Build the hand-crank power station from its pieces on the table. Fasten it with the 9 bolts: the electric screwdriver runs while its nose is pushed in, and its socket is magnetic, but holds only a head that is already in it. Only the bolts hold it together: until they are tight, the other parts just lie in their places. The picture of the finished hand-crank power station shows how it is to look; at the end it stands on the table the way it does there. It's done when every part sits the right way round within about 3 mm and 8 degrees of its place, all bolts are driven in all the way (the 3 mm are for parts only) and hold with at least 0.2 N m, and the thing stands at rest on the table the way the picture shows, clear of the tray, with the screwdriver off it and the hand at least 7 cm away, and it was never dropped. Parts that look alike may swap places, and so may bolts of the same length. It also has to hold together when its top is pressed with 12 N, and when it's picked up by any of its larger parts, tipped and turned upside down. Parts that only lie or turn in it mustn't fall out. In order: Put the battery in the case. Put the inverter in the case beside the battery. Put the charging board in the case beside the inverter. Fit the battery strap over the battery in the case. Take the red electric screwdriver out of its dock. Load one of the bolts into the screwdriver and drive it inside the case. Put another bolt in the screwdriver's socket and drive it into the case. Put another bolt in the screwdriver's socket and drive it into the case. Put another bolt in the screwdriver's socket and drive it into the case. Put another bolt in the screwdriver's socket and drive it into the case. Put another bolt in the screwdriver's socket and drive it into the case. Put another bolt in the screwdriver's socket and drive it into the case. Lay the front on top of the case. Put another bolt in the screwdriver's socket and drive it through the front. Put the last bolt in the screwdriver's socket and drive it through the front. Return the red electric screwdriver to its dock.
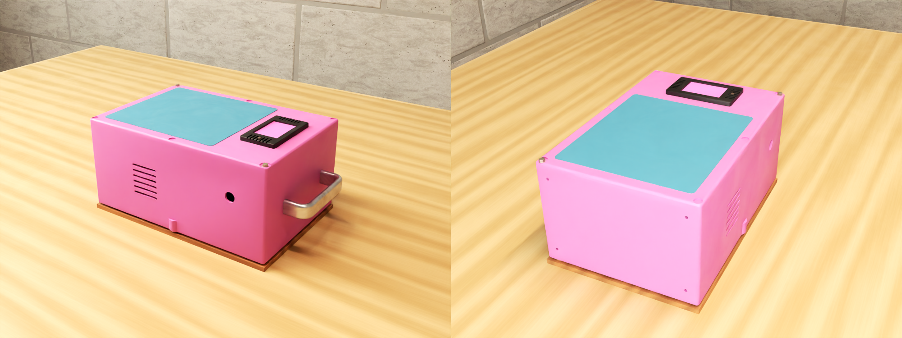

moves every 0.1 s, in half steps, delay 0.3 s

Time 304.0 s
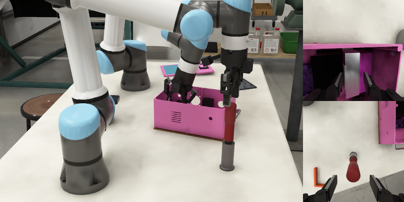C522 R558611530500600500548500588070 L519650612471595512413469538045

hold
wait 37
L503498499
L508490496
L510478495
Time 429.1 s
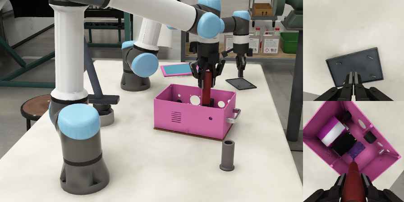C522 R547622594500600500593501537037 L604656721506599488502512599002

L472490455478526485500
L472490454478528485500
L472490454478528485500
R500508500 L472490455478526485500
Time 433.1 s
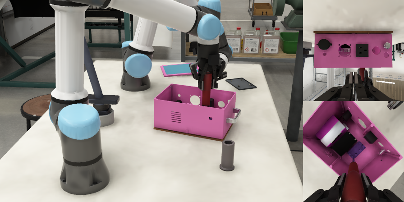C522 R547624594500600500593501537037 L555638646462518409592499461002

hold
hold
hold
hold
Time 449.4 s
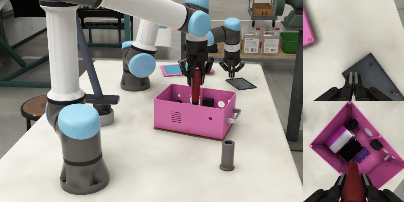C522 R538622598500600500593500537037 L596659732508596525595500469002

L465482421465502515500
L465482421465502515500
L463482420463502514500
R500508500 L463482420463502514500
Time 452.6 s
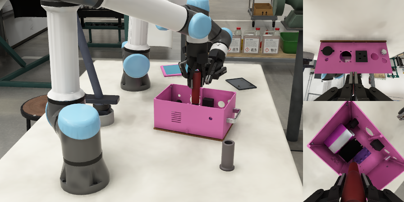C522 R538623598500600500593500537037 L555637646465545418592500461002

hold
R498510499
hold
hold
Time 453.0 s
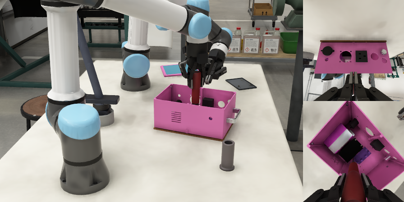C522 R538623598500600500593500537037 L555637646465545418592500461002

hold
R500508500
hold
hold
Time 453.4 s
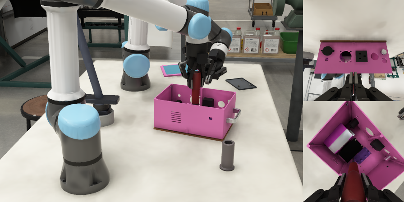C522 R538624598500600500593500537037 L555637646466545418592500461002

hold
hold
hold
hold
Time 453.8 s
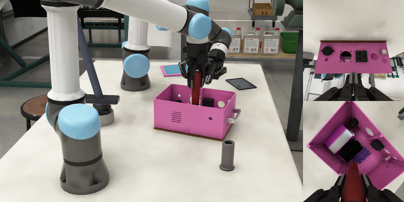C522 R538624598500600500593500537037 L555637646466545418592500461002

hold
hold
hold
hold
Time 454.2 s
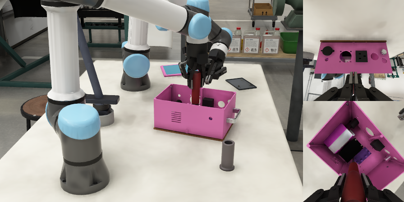C522 R538624598500600500593500538037 L555637646466545418592500461002

R498500499
R498482499
R498464499
R500442500
R502428501
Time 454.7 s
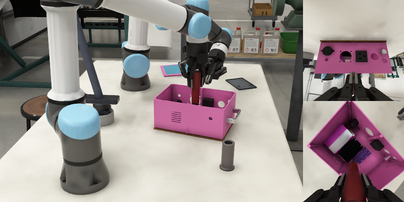C522 R538622598500600500593500537037 L555637646465545418592500461002

R502424501
R500424500
R500424500
R502426505500502500500
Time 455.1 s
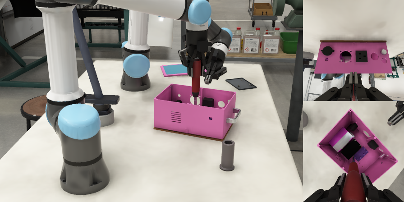C522 R538608598500600501593500537037 L555637646465545418592500461002

R506428517500504500500
R513438539499508502500
R524466569499516502500
R533490589500522500500
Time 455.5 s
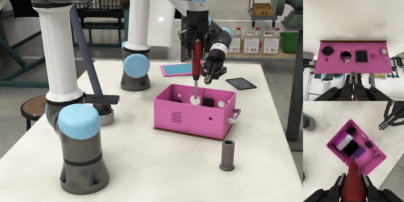C522 R538592600500600501593499536037 L555637646465545418592500461002

R537500597500522500500
R537498597503522499500
R535498596503522499500
R534498594503522499500
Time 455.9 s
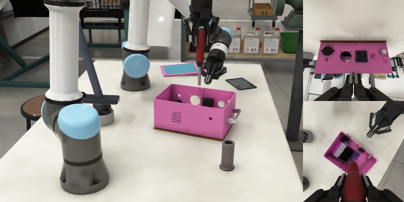C522 R544587617500600499598500522037 L555637646465545418592500461002

R530498581502518501500
R524502567502514501500
R516514538503510499500
R506518517503506499500
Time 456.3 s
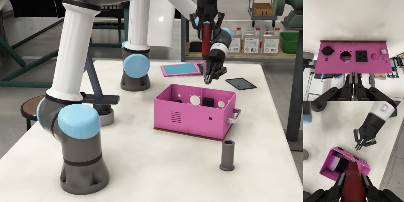C522 R551587637500600500600500506037 L555637646465545418592500461002

hold
hold
R501496498 L500498500
hold
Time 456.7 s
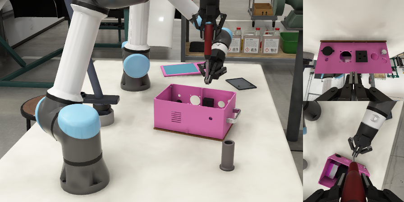C522 R553590643500600501600500501037 L555637646466545418592500461002

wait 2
R500500500
R500504500
R502508501
R503508499
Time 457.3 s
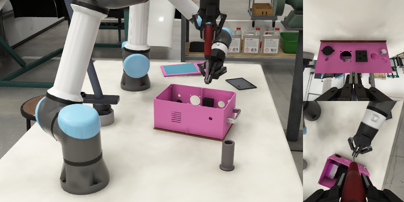C522 R553590643500600501600500501037 L555637646465545418592500461002

R501506498500486500500
R500504500500450500500
R500502500500420500500
R500500500500410500500
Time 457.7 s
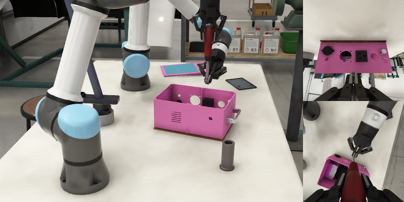C522 R554592643500600501600500503037 L555637646465545418592500461002

R500500500500408500500
R500500500500408500500
R500500500498408499500
R502500501498408499500
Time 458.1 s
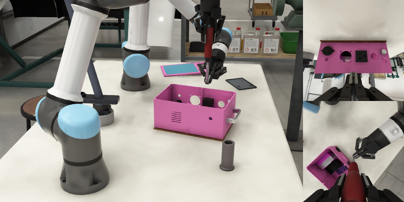C522 R554592643499600501582500558037 L555637646466545418592500461002

R501500503500410500500
R500500500500426500500
R500500500500494500500
R500502500500560500500
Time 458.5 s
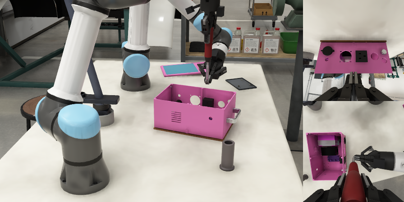C522 R554592643499600500525500597037 L555637646466546418592500461002

R500502500500586500500
R500500500500592500500
R500500500500592500500
R500500500501592498500
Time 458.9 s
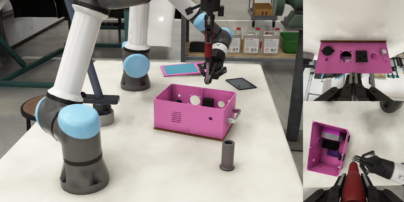C522 R554593643499600500533500594037 L555637646466546418592500461002

R500500500501592498500
R500502500500592500500
R498500499500586500500
R498502499
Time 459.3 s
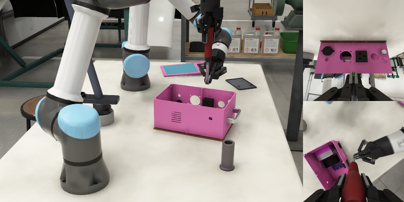C522 R554592643500600501586500551037 L555637646466546418592500461002

R500502500500500500500
R500502500500476500500
R500502500500472500500
R500502500500482500500
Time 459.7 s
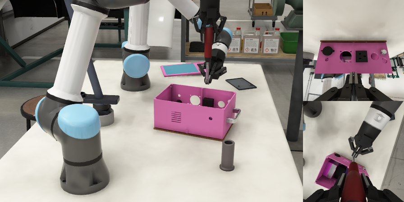C522 R554593643500600501600500507037 L555637646466546418592500461002

hold
hold
hold
hold
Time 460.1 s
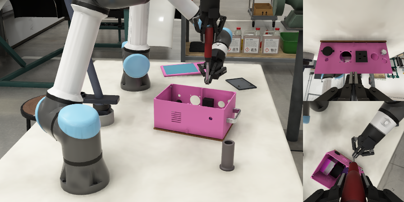C522 R554593643500600501598500522037 L555637646466546418592500461002

R500500500500502500500
R500496500500508500500
R500488500500516500500
R500482500500520500500
R500478500500522500500
R500482500500518500500
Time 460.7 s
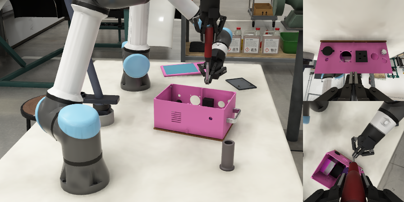C522 R554592643500600501598500517037 L555637646466545418592500461002

R500488500500512500500
hold
hold
hold
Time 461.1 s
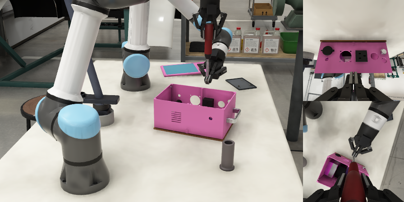C522 R554589643500600501600500503037 L555637646466545418592500461002

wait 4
R500500500
R500508500
R499514502
R499516502
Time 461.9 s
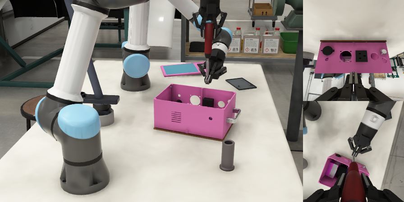C522 R554589643500600501600500502037 L555637646465545418592500461002

R500510500500490500500
R500506500500454500500
R500502500500422500500
R498500499500412500500
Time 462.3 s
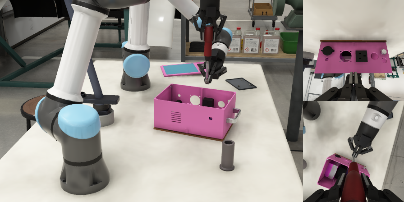C522 R554592643500600501600500505037 L555637646465545418592500461002

R498500499500410500500
R500500500500410500500
R500498500500408500500
R500498500500408500500
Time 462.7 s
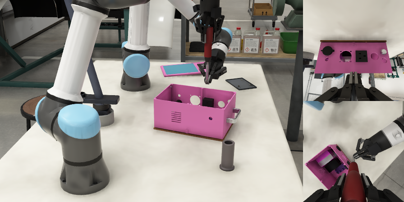C522 R553592643500600500577500563037 L555637646465545418592500461002

R500498500500410500500
R500498500500422500500
R500498500500486500500
R500500500500554500500
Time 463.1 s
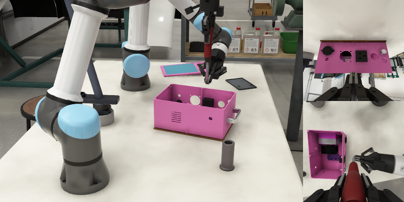C522 R553593643500600500519500598037 L555637646466545418592500461001

R500500500500586500500
R502500501500590500500
R502498501500590500500
R500498500500590500500
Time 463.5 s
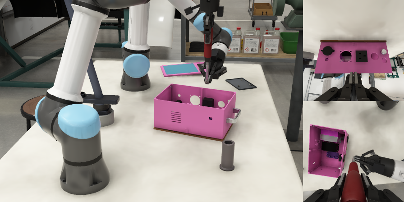C522 R553593643500600500540500591037 L555637646465545418592500461001

R500498500500590500500
R500498500500592500500
R500498500500588500500
R500500500500550500500
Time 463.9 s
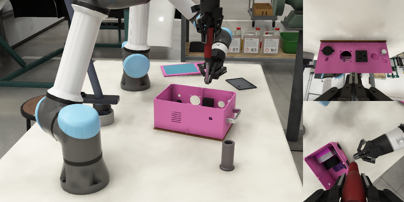C522 R554593643500600501590500544037 L555637646465545418592500461001

R500500500500504500500
R500500500500478500500
R500500500500474500500
R500498500500482500500
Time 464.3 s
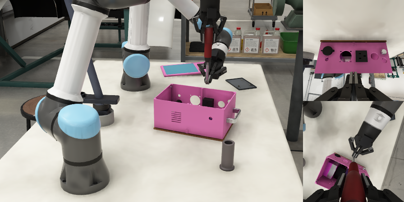C522 R554593643500600501600500509037 L555637646465545418592500461001

hold
hold
hold
hold
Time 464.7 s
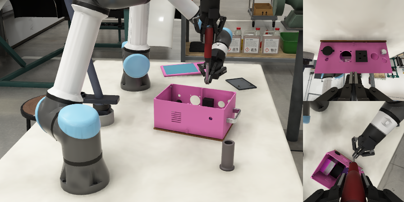C522 R554593643500600501598500522037 L555637646466545418592500461001

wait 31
L500500500500500500514
L500500500500500500503
R501492498 L502498505
R500472496500498500500 L511490523499504497500
R494460481500496500500 L520486539499510491504
R485470449497492501500 L526492546499518485500
R476490421498486499500 L526500544499524478500
R471500406500484500500 L525508537498528476500
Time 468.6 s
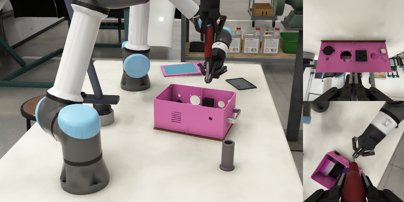C522 R554589642500600502597500523037 L557636650465546418591498459007

R471506410498486499500 L523510530498528476500
R477524430497488501500 L522512527501528475500
R485542454497492501500 L522512527501528475500
R493556478 L521512529498528476500
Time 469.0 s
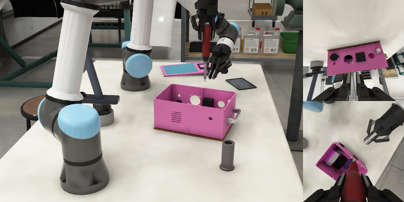C522 R549588625500600501595500532037 L562636658459551424581483444010

R498560495 L521510529498528476500
R498562499 L520510527498526476500
R497562501 L522510527499528474500
R499560502 L522512527501528475500
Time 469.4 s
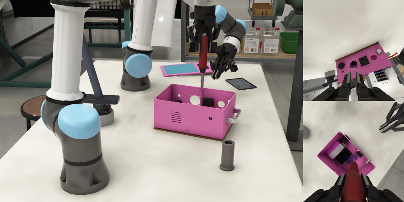C522 R546598616499600500593501537037 L567639665454559433563469429010

R500556500 L522510527500526477500
R500546500 L521510529498526476500
R500528500 L521510529499528474500
R500512500 L520510527501528475500
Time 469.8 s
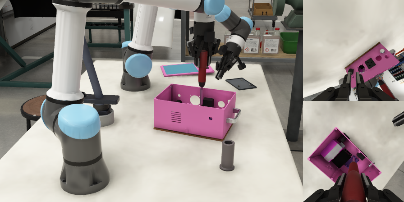C522 R546612617499600500593501537037 L571641671453567443540458418010

L522510527500526477500
L522510527498526476500
L522510527498526476500
L524510528499526474500
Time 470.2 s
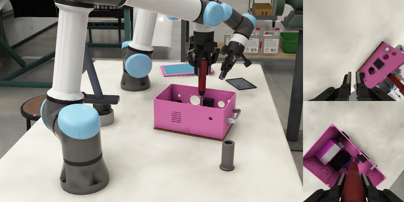C522 R546618616500600500593500537037 L576643677456576452513452413010

L522512527501526475500
L522510527501528475500
L521510529498528476500
L521510529498526476500
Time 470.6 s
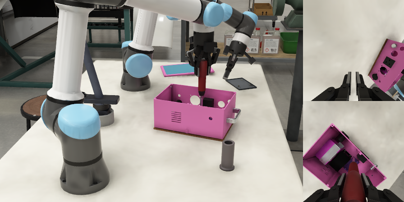C522 R546618616500600500593500537037 L581645684462583459487451414010

L522510527499526474500
L522510527499526474500
L522510527501526475500
L522510527501526475500
